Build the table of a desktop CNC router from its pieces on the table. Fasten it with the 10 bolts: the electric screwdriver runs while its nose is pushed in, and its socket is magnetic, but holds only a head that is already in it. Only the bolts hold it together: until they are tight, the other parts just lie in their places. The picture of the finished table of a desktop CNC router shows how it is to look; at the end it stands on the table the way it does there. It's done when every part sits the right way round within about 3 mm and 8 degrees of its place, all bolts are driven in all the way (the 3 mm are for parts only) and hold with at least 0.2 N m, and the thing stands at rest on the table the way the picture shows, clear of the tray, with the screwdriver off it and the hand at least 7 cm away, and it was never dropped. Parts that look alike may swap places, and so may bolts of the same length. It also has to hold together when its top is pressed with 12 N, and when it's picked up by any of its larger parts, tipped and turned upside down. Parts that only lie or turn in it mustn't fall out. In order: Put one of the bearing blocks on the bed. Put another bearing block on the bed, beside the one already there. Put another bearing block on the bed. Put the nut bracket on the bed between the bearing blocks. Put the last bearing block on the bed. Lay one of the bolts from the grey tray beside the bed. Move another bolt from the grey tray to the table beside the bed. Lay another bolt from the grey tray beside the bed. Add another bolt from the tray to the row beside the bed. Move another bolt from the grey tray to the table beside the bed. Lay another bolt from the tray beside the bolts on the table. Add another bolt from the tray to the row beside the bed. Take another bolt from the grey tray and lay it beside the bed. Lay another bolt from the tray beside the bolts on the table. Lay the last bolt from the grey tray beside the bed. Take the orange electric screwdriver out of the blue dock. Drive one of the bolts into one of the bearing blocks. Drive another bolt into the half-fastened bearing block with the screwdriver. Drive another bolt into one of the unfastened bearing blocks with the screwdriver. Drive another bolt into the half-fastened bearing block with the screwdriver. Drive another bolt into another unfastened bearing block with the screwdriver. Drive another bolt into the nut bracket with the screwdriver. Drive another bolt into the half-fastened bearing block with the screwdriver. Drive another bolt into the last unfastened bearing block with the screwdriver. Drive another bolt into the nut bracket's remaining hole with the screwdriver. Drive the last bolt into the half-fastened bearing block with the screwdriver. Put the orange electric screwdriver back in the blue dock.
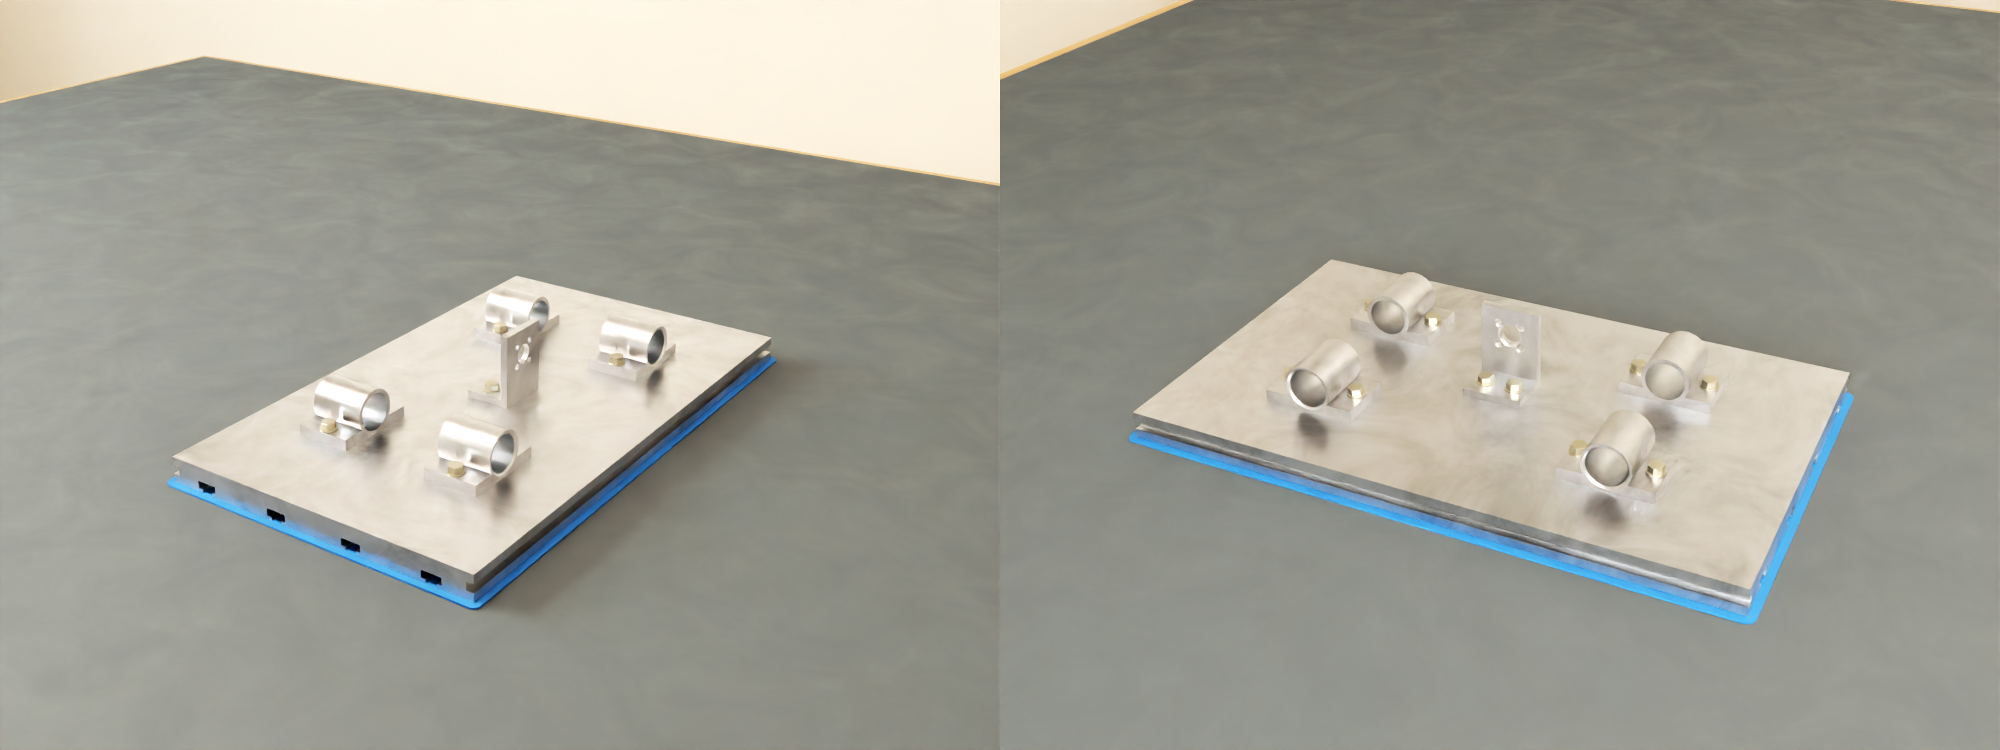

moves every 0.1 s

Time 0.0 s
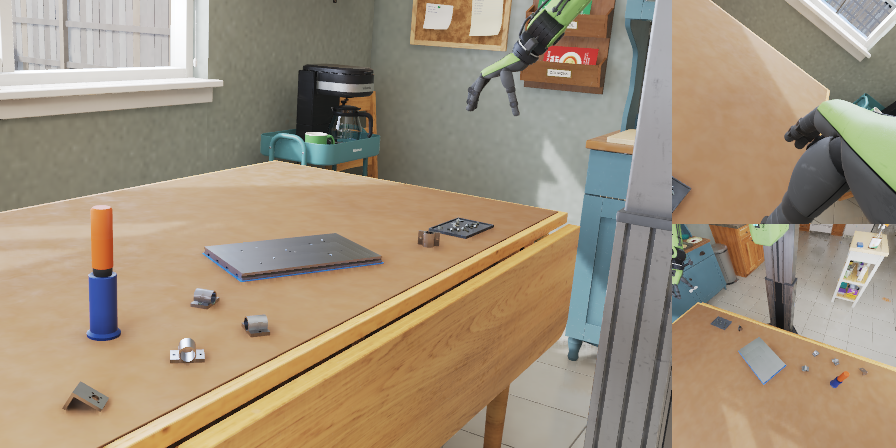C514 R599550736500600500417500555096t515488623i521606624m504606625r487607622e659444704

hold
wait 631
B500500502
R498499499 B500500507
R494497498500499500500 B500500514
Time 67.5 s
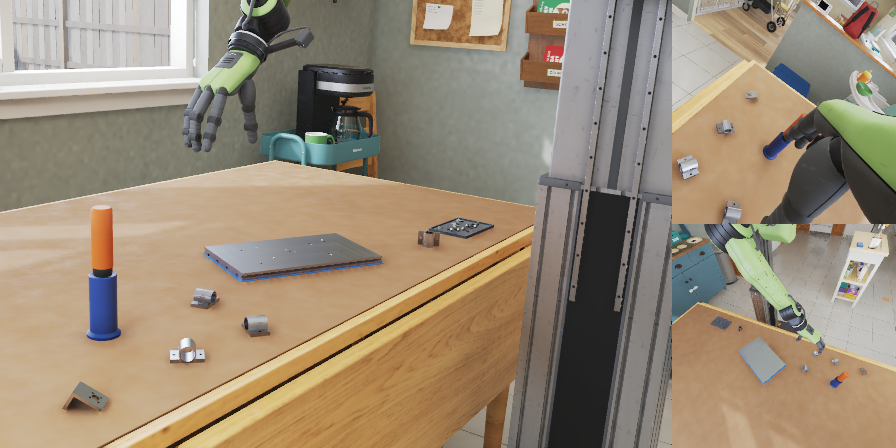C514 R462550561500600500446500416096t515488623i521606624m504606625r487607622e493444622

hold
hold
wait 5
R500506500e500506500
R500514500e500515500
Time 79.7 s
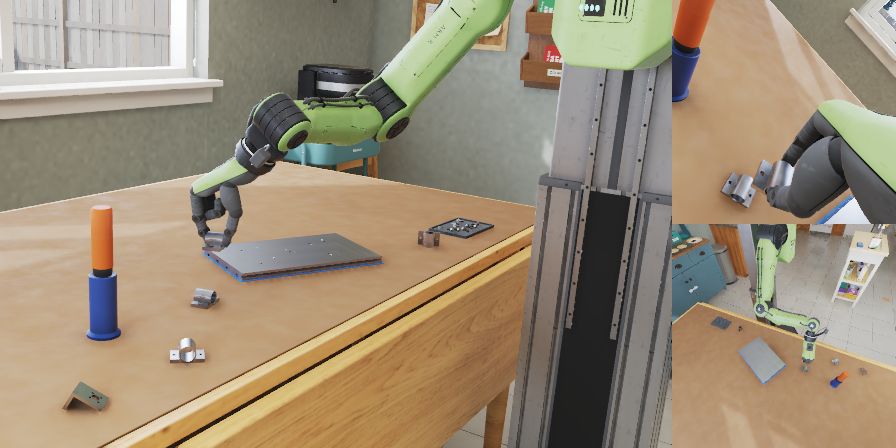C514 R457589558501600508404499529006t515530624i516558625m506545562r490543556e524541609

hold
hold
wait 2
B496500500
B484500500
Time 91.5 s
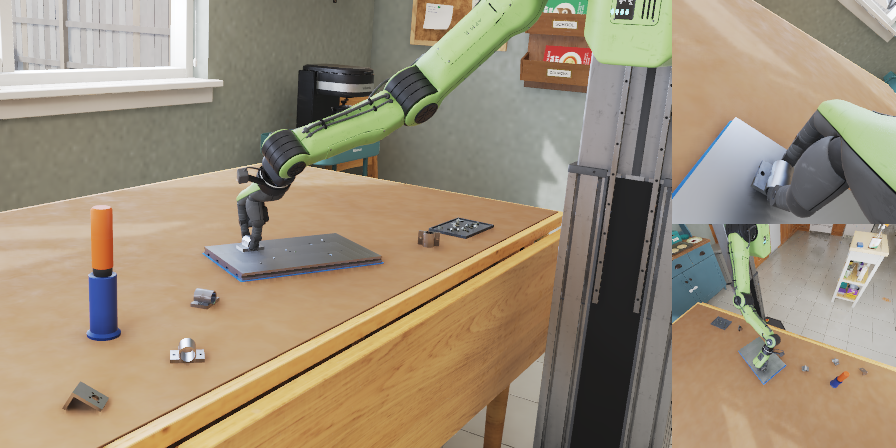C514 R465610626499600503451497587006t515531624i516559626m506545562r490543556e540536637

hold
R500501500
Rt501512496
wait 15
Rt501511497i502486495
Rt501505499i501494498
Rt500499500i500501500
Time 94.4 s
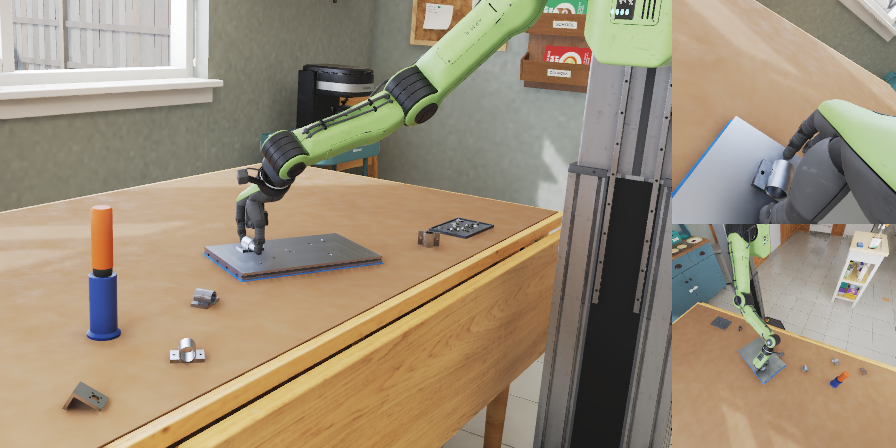C514 R465610626499600503451497587038t515511624i515583625m506544568r490541563e540536636

hold
Rr500500502
R500496500
R501492499501500501500
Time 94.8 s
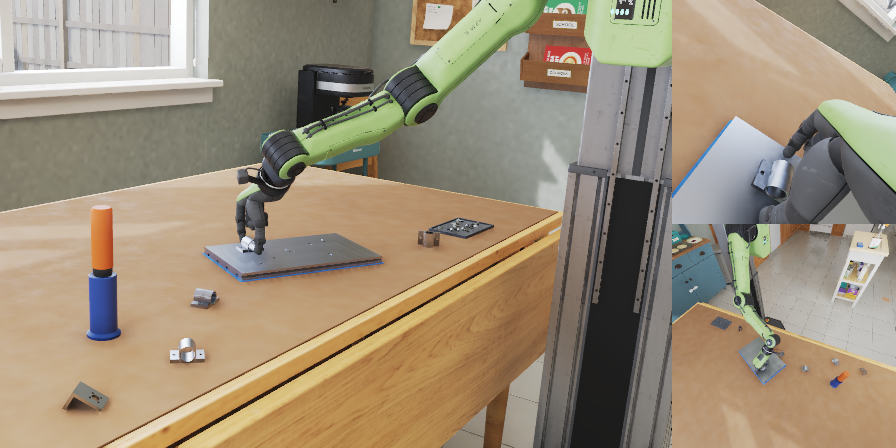C514 R465609626499600503451497587038t515510624i515584625m506544574r490540566e540536637

R501487499502500501500
R501484499502500501500m500499501
R501487499502500500500
R501494500
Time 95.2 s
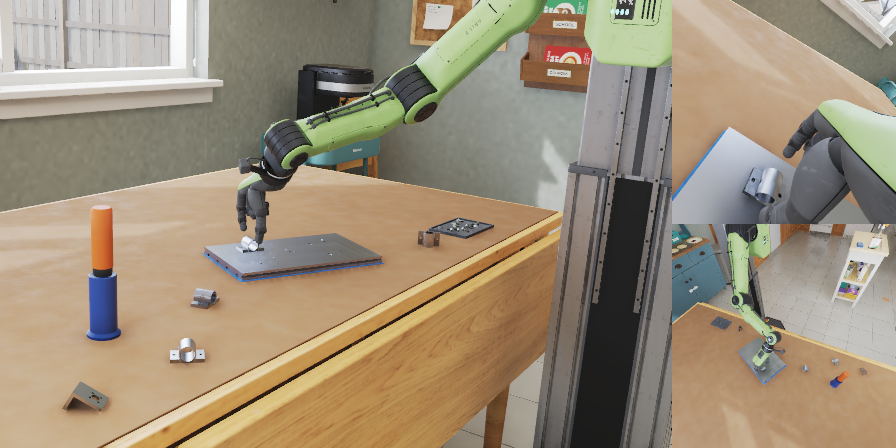C514 R465604626497600506451494587038t515510624i515584625m506544574r490540566e540536639

hold
hold
hold
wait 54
R499499498500499501500
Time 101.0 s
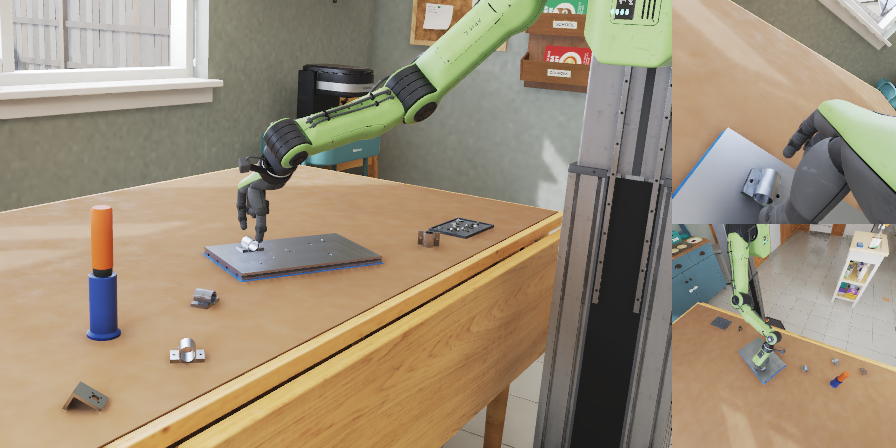C514 R465603626498600506451493587038t515510624i515584625m506543575r490540566e539536639

R498496495499497502500
R497492492499494503500t500505500i500495500
R497491489498491504500
R500491486498489505500t500505500i500495500
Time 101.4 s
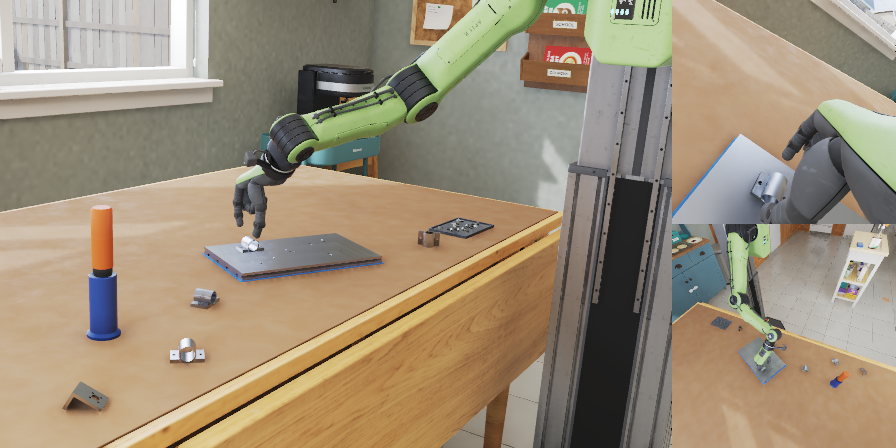C514 R464600622492600503442493581032t515514624i515579625m506543575r490540566e540536642

R505494484497487504500t500504500i500495500
R511496482497485504500t500500501i500499500
R516498481497485503500t500505500i500494499m500500499r500500499
R518498482497486502500t501511498i501489498m500500497r500500497
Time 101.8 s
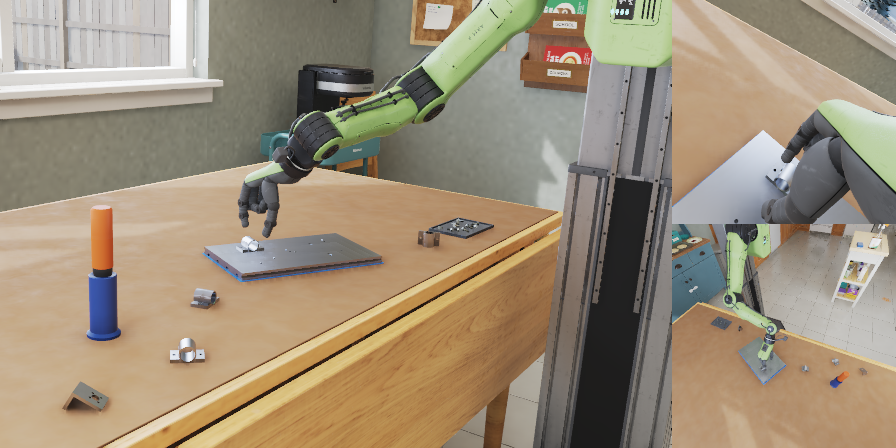C514 R469598614487599497427493568026t515518624i515574625m506543574r490540566e545537650

R517497484497486502500t501515497i501485497
R513495487498487502500t500498500i500503501m500500501r500500501
R509493490499489502500
R505492493500491502500
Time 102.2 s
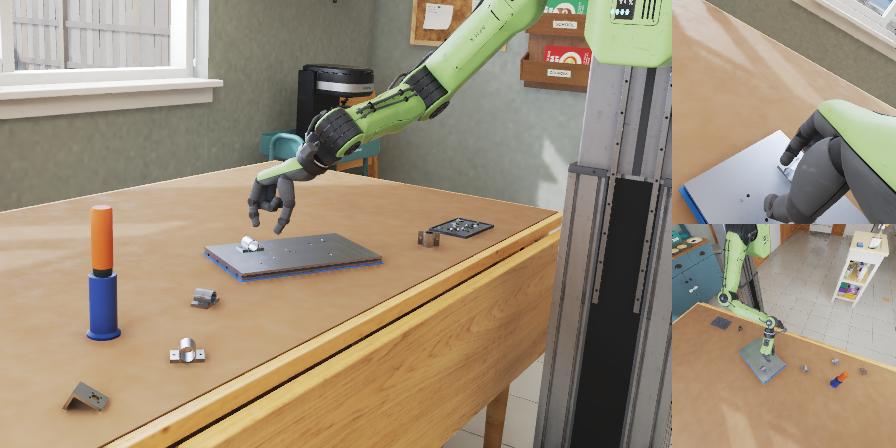C514 R474595609485599492416491554023t515520624i515574625m507543574r490540566e548536657

R502492494500492502500
R500494495500494501500
hold
hold
hold
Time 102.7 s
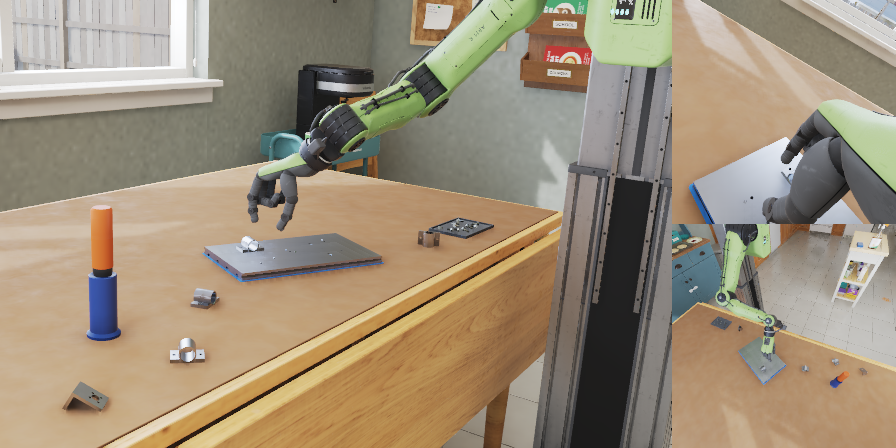C514 R475594608484598492413490548025t515519624i515575626m507543574r490540566e548535660

hold
R500500500500500500500
B503500500
B512500500
R500500499 B526500500
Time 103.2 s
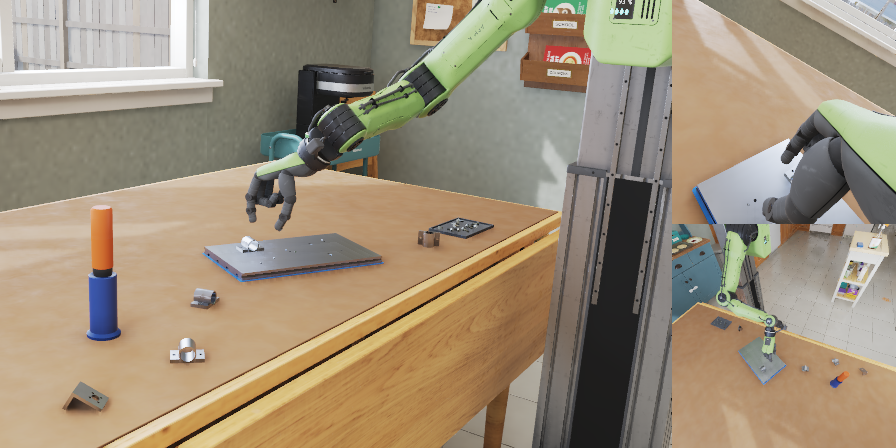C514 R473593606484598491413490548025t515519624i515575626m507543574r490540566e547535658

B540500500
B551500500
B557500500
B560500500
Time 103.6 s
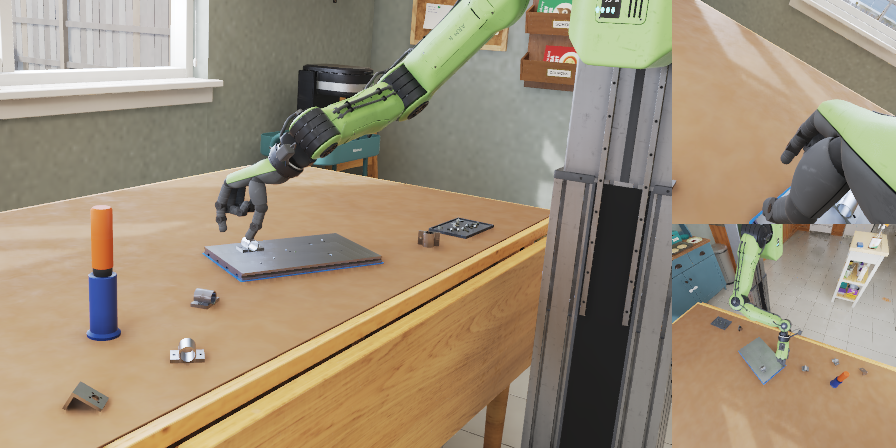C514 R461594586484598492413490548025t515519624i515575626m507543574r490540566e536535641

B558500500
B553500500
B543500500
B531500500
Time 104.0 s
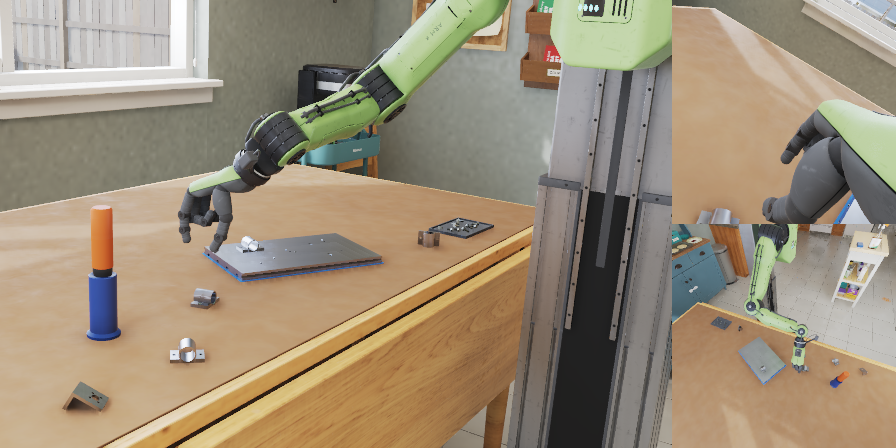C514 R449594568484598492413490548025t515519624i515575626m507543574r490540566e523535622

B516500500
hold
hold
hold
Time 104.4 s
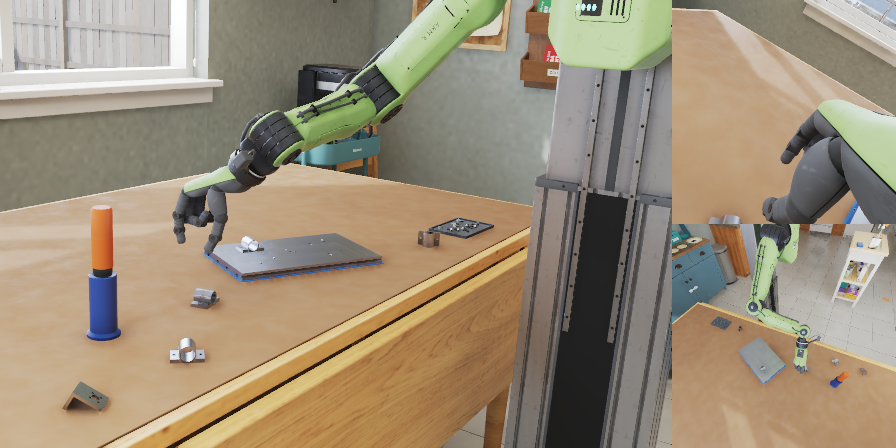C514 R448593567484598492413490548025t515519624i515575626m507543574r490540566e521535619

hold
hold
hold
hold
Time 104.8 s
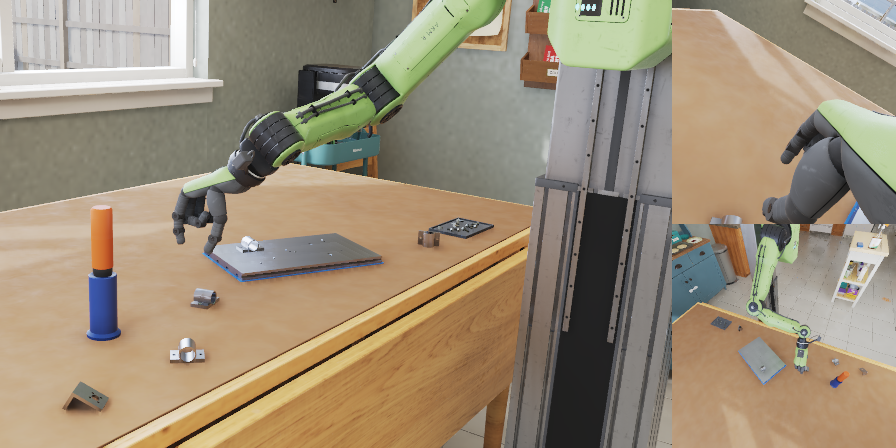C514 R448594567484598492413490548025t515519624i515575626m507543574r490540566e521535619

hold
hold
hold
hold
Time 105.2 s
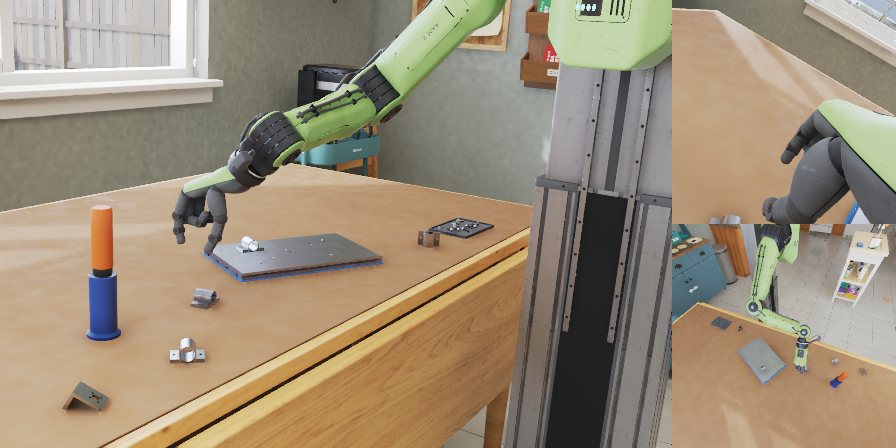C514 R448594567484598492413490548025t515519624i515575626m507543574r490540566e521535619

hold
hold
R502503498499498500500
R504508495499496499500
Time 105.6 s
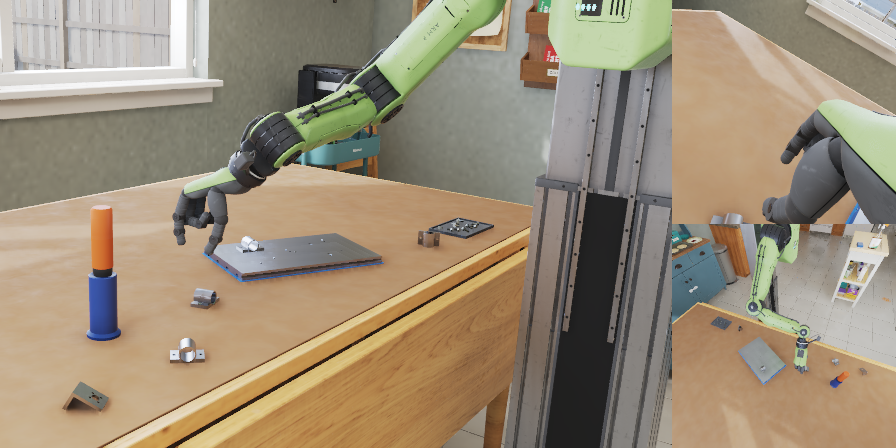C514 R449595566484598491412490546025t515519624i515575626m507543574r490540566e521535619

R506512492498494498500
R507515490497493499500
R508517489496492499500
R509516489497492499500
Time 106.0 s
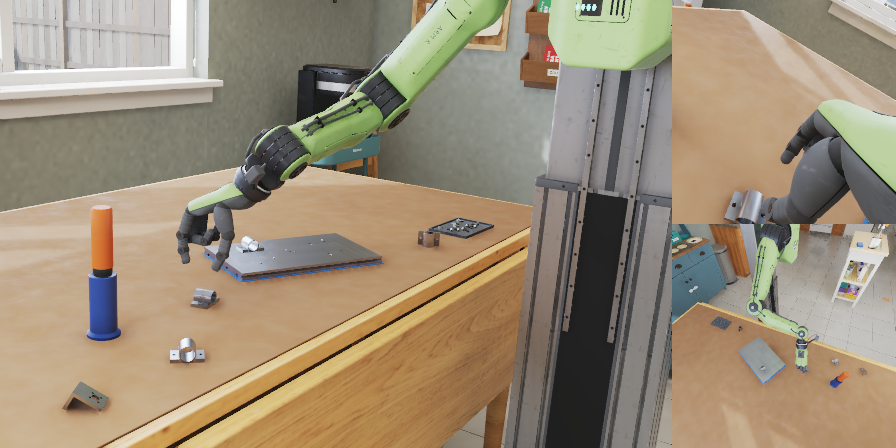C514 R452601562488598485407494537025t515519624i515575626m507543574r490540566e524537619

R509514490497493499500
R508513492497494499500
R505509495498496499500
hold
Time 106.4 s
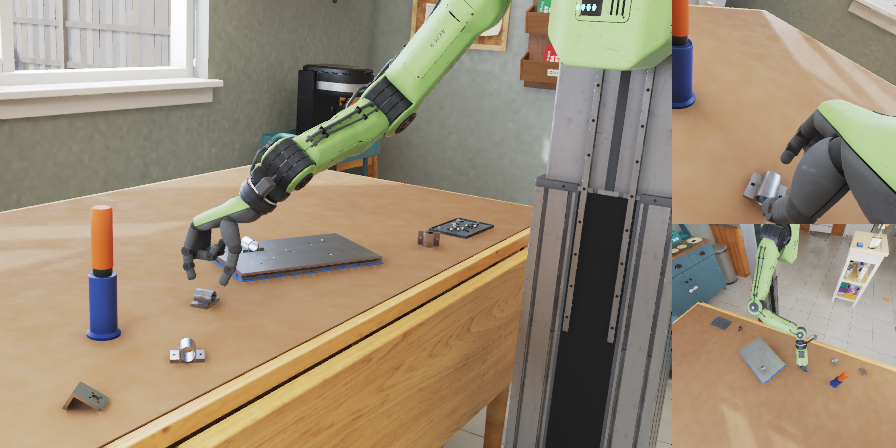C514 R455606559491598481405497530025t515519624i515575626m507543574r490540566e527539618

hold
R500500500500500500500
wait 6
R500502500
R500506500500499500500
R499510499500499499500
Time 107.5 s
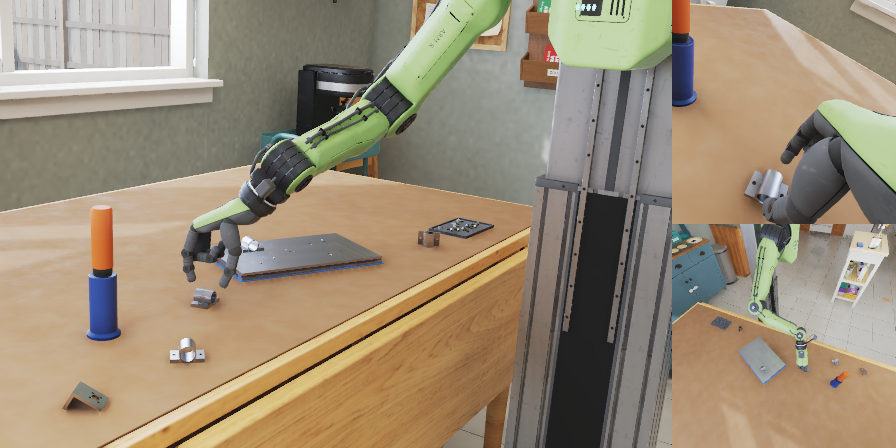C514 R455607559491598481404497529025t515519624i515575626m507543574r490540566e528540618

R498512499499499499500
R499511499499499499500
R500509500
R500507500
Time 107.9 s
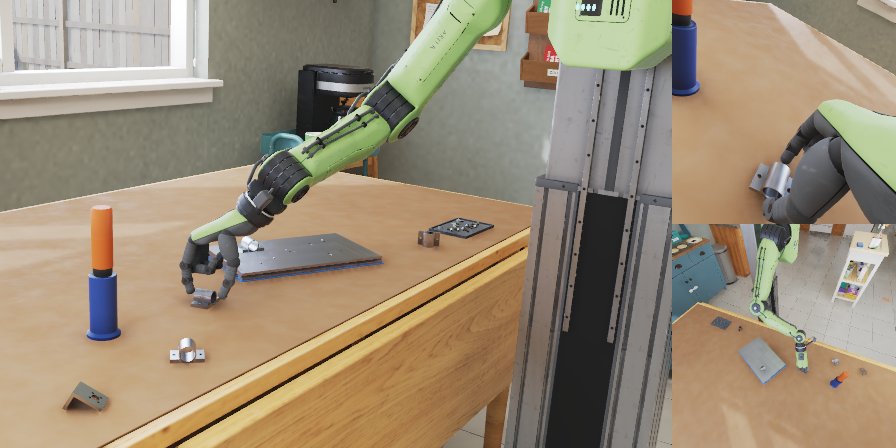C514 R454612559493598480404499528025t515519624i515575626m507543574r490540566e528542615

R500506500500500499500
R500505500
R499503499
hold
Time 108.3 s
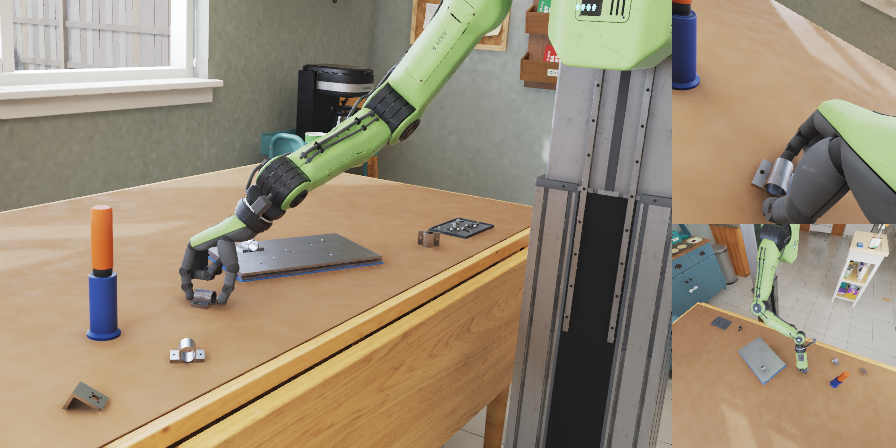C514 R454614559494598480404500528025t515519624i515575626m507543574r490540566e529542614

hold
R500500500t500501501i500499500
Rt500505501i500495500
Rt500505500
Rt500506500i500494500
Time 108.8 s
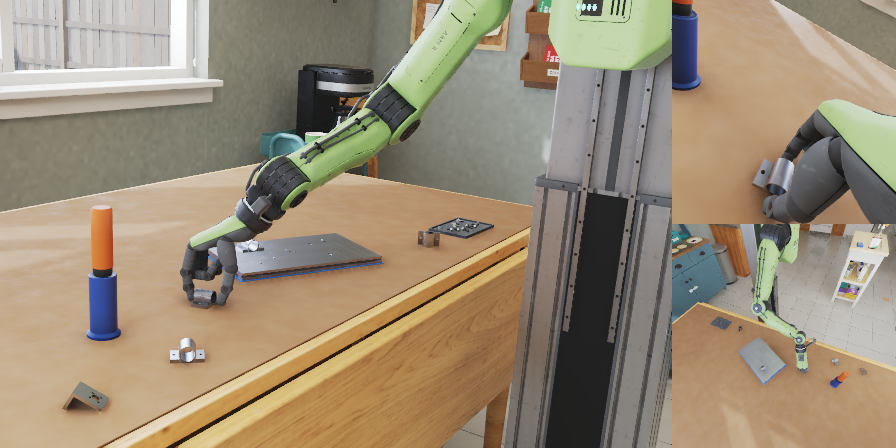C514 R454614559494598480404500528022t515520625i515571626m507543574r490540566e529542614

Rt500507500i499494500
Rt500506500i500494500
Rt500507500i500494500
Rt501508499i501494500
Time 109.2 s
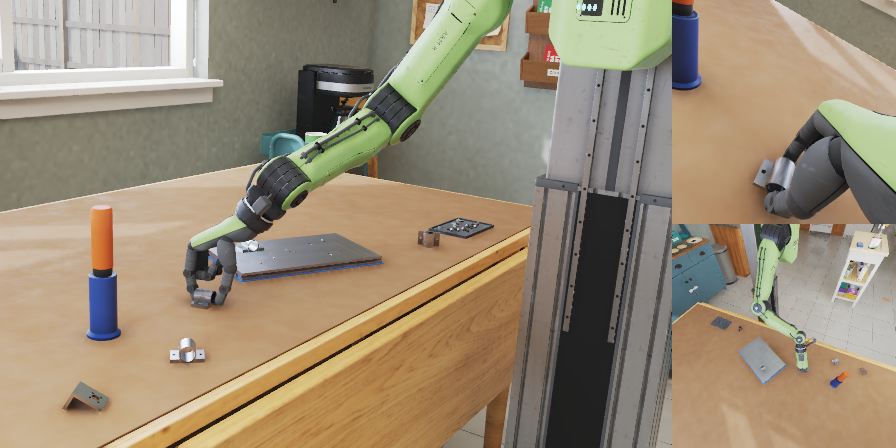C514 R454614558494598480404500528014t515524625i515564626m507543574r490540566e529542614

Rt500508499i500493500
Rt500508499i500498499
hold
Rt500504499i501493498
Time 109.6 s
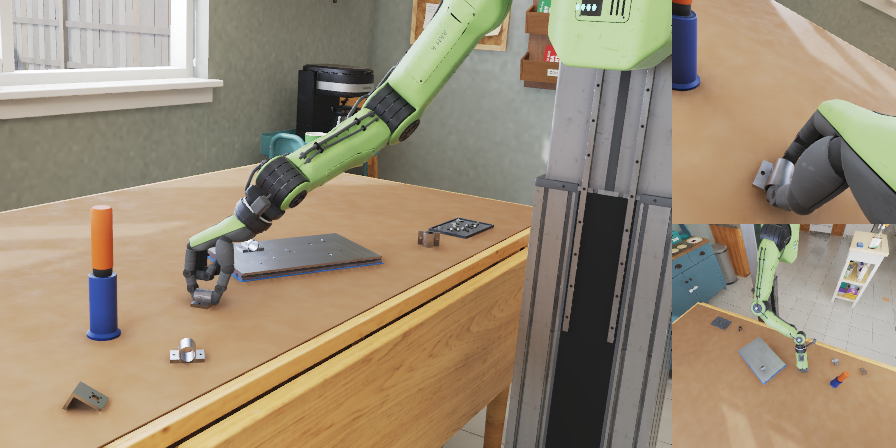C514 R454614559494598480404500528007t515531625i515562625m507543574r490540566e529542614

Rt501508497i502487497m500500497r500500498
Rt501513496i503483495r500500497
Rt501513496m500500497
Rm500500497r500500497
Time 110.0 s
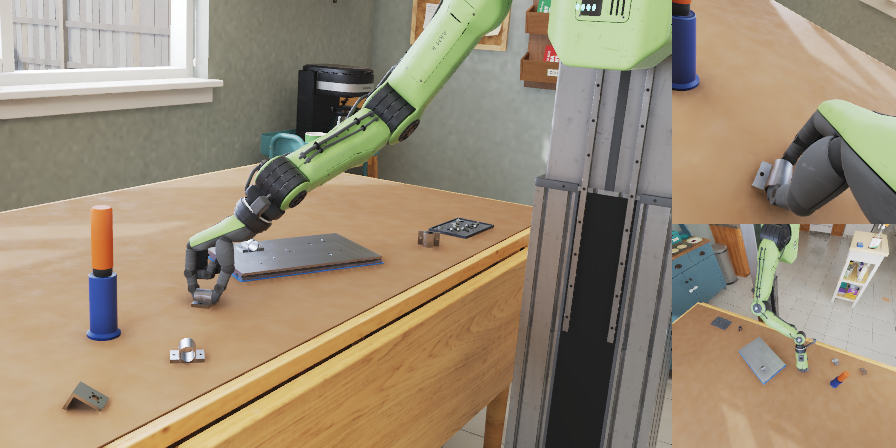C514 R454614559494598480404500528005t516532624i516560626m507543572r490541563e528542614

Rm500500497r500500497
Rm500500497
Rm500500497r500500497
Rm500500497
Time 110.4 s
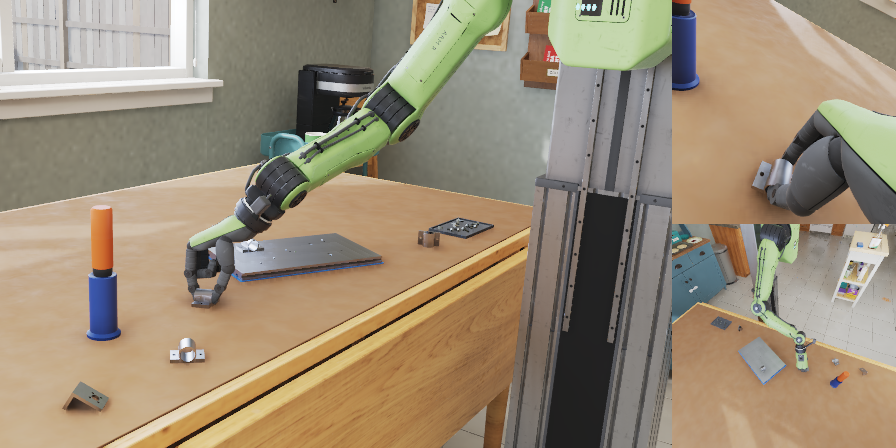C514 R454614559494598480404500528005t516532624i516560626m507544568r490541560e528542614

Rm500500497r500501497
Rm500500497
Rr500501498
Rm500501498r500501499
R500499500r500501499
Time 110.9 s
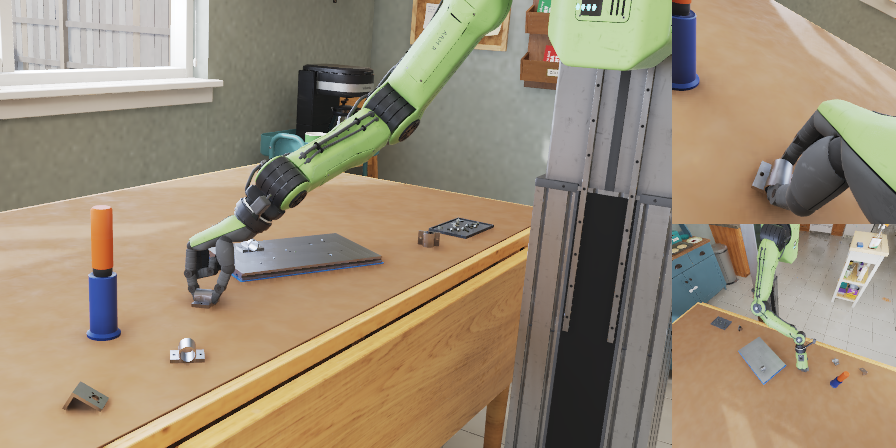C514 R454614559494598480404500528005t516532624i516560626m507544564r490542556e528542614

R500497500m500501499r500501499
R500493500500500501500
R500491499
R500492499
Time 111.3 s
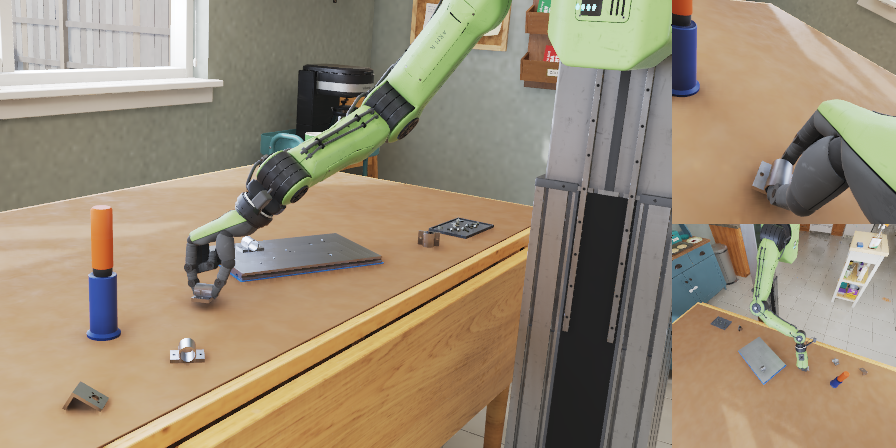C514 R454611559493598480404499528005t516532624i516560626m507545563r490543556e528542615

R500496500
R500499500500500500500
R500500500
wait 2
R500497500
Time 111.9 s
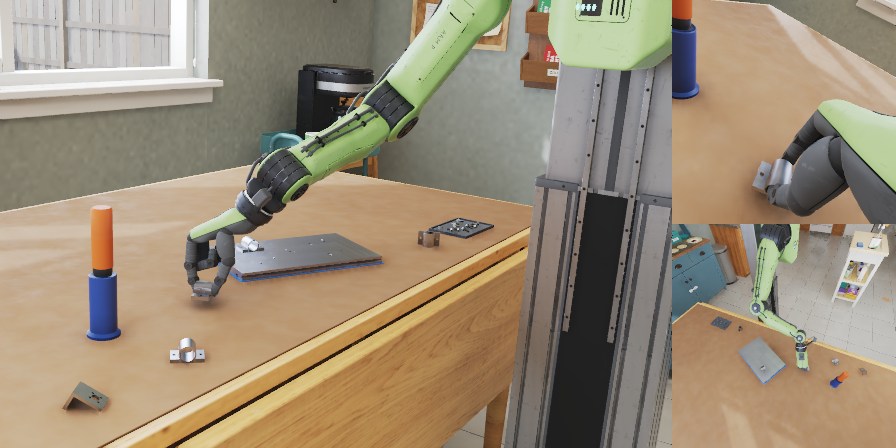C514 R454610559492598480404498528005t516532624i516560626m507545563r490543556e528541616

R500491500e500491500
R500484500e500483499
R500483500e500482499
R501489500
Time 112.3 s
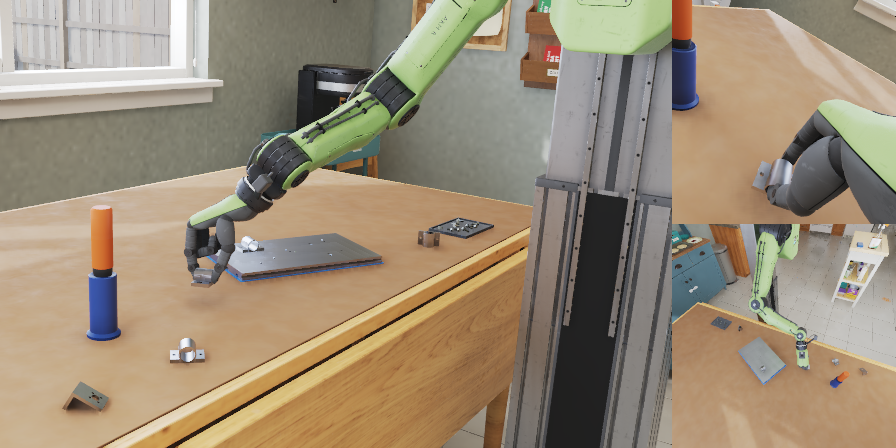C514 R454605559492598480404498528005t516532624i516560626m507545563r490543556e528536615

hold
R500500500
hold
hold
